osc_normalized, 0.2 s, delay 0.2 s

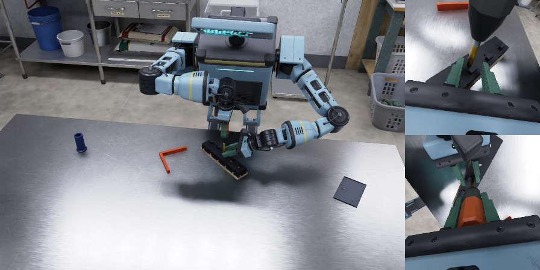R 406 -14 173, 0 0 -100, 100 -8 0, 33. L 402 -4 54, -7 -86 -50, -100 8 0, 33. Base. Camera 1673 74 1133, -78 -11 -61, -14 99 0

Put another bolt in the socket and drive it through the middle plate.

[0.002, -0.006, -0.007, 0.000, 0.000, 0.000, 1.00, 0.000, 0.000, 0.000, 0.000, 0.000, 0.000, 0.39, 0.000, 0.000, 0.000]
